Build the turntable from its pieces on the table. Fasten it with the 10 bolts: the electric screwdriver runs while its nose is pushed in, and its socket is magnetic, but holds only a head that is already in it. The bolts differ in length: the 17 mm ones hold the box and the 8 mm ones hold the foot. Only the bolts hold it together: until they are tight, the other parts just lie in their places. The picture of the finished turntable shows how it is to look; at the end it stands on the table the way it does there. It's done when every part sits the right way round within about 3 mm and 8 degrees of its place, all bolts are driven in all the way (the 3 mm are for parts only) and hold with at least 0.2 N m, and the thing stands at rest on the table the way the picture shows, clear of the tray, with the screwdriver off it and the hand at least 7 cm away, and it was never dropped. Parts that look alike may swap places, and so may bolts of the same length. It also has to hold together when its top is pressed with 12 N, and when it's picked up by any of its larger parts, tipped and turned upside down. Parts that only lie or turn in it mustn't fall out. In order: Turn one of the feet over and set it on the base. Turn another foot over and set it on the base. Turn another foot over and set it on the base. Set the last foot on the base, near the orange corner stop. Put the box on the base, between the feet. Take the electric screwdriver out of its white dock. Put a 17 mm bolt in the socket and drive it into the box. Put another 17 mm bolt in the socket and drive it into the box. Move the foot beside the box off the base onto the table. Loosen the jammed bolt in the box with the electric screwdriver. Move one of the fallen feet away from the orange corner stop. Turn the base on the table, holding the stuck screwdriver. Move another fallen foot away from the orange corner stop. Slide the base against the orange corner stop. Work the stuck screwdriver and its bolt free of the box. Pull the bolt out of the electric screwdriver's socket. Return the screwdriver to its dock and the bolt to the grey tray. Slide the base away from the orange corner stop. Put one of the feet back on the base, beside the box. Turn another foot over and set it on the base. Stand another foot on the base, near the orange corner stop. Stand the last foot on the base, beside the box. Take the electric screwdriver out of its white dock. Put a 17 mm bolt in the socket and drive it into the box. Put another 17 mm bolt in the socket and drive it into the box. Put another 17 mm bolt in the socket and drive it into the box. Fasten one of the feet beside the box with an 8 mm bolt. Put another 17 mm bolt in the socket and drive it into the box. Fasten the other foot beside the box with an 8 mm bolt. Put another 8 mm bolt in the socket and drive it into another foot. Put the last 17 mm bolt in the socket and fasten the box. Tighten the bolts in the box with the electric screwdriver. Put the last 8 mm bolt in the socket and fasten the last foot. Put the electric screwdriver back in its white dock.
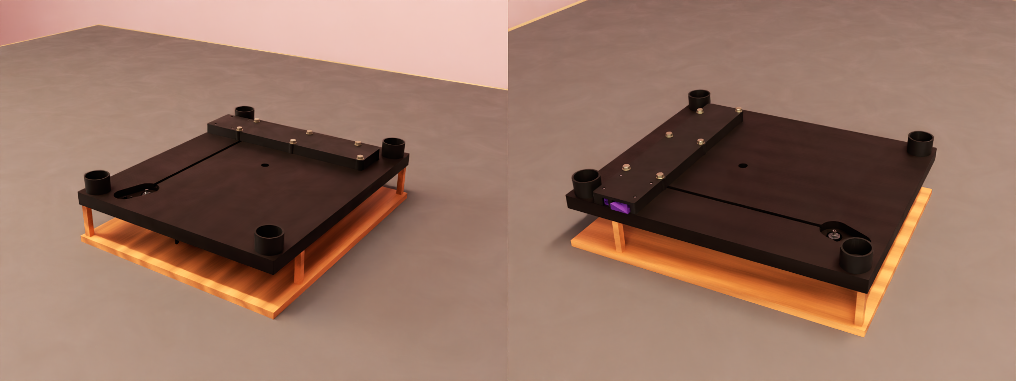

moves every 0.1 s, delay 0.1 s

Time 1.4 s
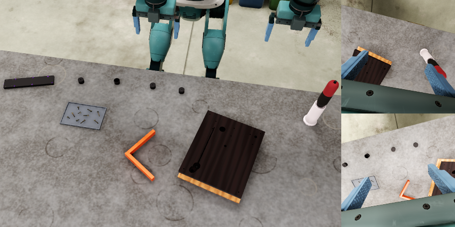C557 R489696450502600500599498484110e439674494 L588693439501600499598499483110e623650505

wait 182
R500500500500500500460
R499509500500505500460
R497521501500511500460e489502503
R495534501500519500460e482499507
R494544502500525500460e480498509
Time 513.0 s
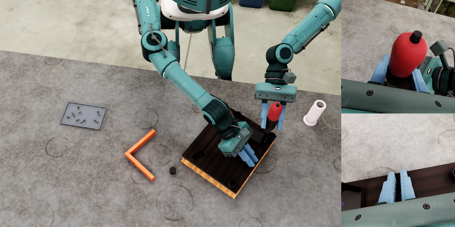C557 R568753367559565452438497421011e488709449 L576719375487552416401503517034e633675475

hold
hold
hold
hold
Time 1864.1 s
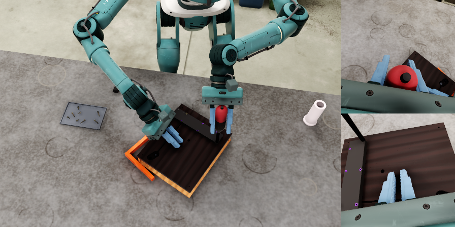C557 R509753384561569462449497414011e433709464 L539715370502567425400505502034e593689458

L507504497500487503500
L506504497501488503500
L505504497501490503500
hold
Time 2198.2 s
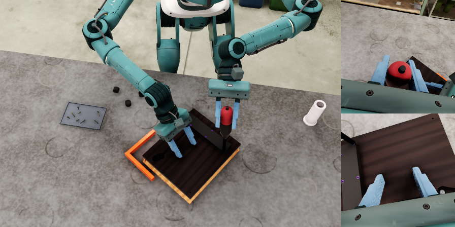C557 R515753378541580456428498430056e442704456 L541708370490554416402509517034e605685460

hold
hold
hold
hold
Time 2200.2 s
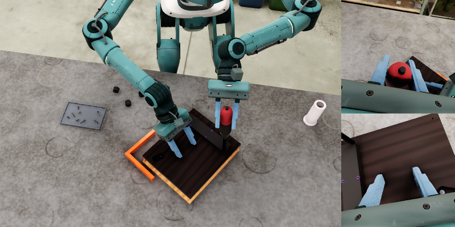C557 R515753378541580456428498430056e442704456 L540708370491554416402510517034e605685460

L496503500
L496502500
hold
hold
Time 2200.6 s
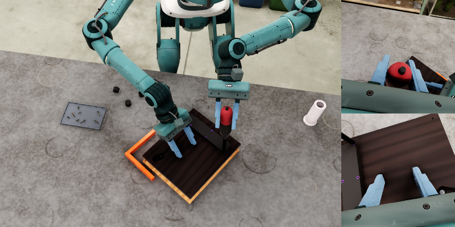C557 R515753378541580456428498430056e442704456 L540708370491554416402510517034e605685460

L496502499
L494502497503500500500
L494502495
L495502494503500500500
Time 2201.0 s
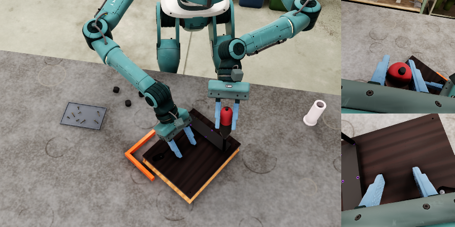C557 R515753378540580456428498430056e442704456 L540708369491556418402510518034e603684460

L496502493503500501500
L495503492503500501500
L496503494503500501500
R499502498500500500500 L500502499500500500500
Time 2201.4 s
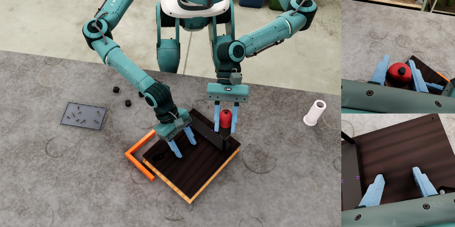C557 R515753378541580456428498430056e442704456 L540708366492559419402510518034e600684459

hold
hold
hold
hold
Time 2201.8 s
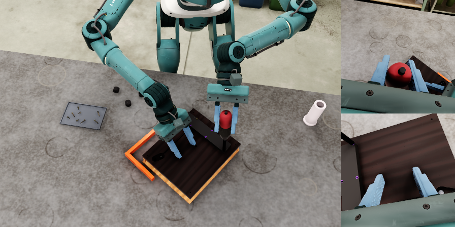C557 R515753378541580455428498430056e442704456 L540708366492558419402511518033e601684459

L499501500
hold
hold
R501502500
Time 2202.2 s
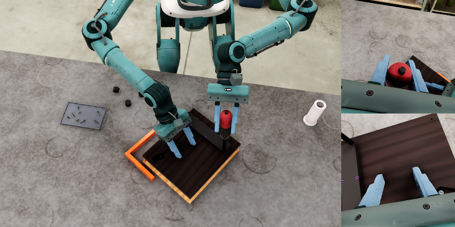C557 R515753378541580456428498430056e442704456 L540708367492558419402510518034e601684459

L499501499
hold
hold
hold
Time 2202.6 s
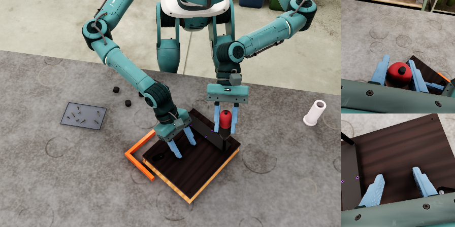C557 R515753378541580456428498430056e442704456 L540708367492558419402511518034e601684459

hold
hold
hold
hold
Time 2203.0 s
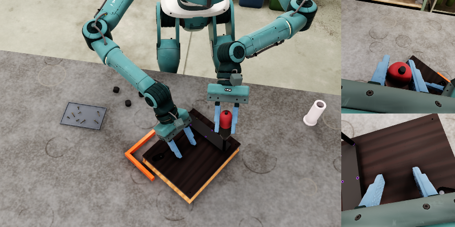C557 R515753378541580456428498430056e442704456 L540708367491558419402510518034e601684459

hold
hold
hold
hold
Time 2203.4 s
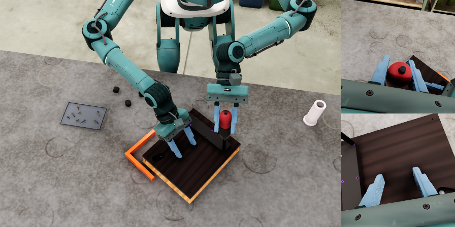C557 R515753378541580456428498430056e442704456 L539709367492558419402511517034e601684459

hold
hold
hold
hold
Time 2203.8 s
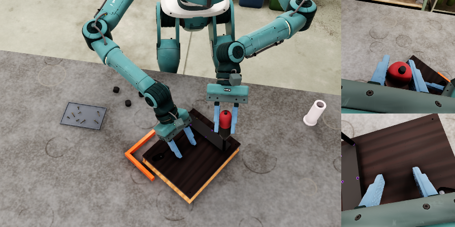C557 R515753378541580456428498430056e442704456 L540709367492558419402511518034e601684459

L500501499
L499500499
hold
L500501500
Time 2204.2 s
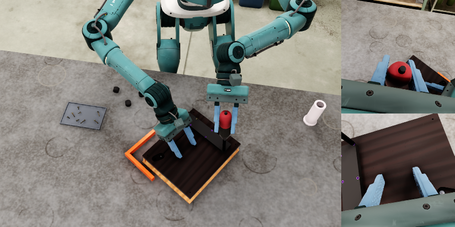C557 R515753378541580456428498430056e442704456 L540709366492558419402511518034e601684459

L500500500
hold
hold
hold
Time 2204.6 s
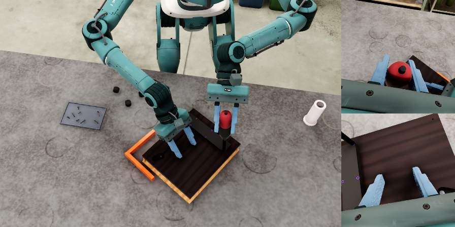C557 R515753378541580456428498430056e442704456 L540709366492558419402511518033e601684459

hold
hold
hold
hold
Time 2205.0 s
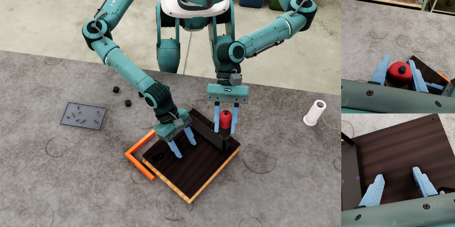C557 R515753378541580456428498430056e442704456 L539709367492558419402511518034e601684459

hold
hold
hold
hold
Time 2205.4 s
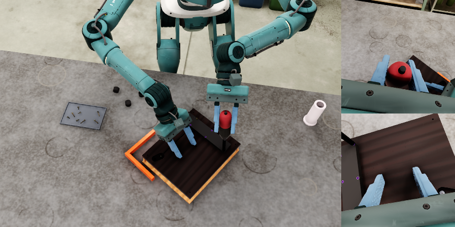C557 R515753378541580456428498430056e442704456 L539709367492558419402511518034e601684459

hold
hold
L500501499
hold
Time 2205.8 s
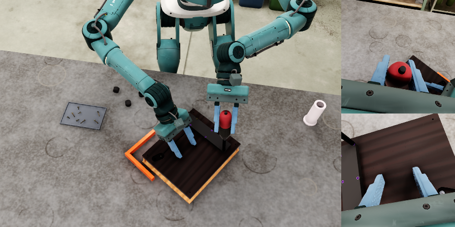C557 R515753378541580456428498430056e442704456 L540709367492558419402511518034e601684459

hold
L499501500
hold
hold
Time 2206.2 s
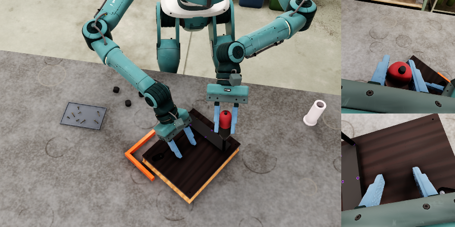C557 R515753378541580456428498430056e442704456 L539709366492558419402511518033e601684459

R499504500
R499506500
R499508500
R500510500
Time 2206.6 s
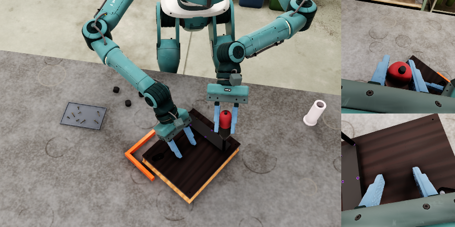C557 R515753378541579455428498430056e442704456 L539709367492558419402511518033e601684459

R499512499
R499513499
hold
hold
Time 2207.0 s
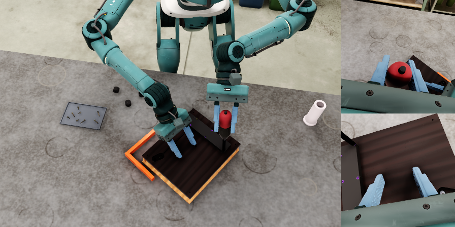C557 R515753378542579455428498430056e442704457 L539708367492558419402511518034e601684459

hold
hold
hold
hold
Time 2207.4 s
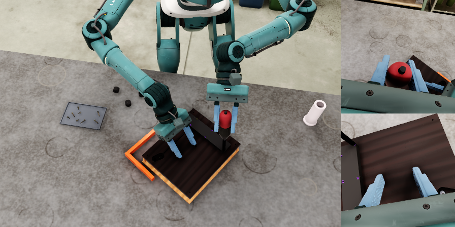C557 R515753378542579455428498430056e442704457 L539708367492558419402511518034e601684459

hold
hold
hold
hold
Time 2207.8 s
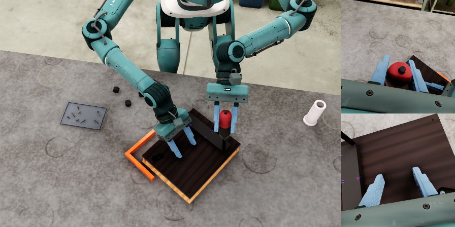C557 R515753378542579455428498430056e442704457 L540708367492558419402511518034e601684459

hold
hold
L500501498
hold
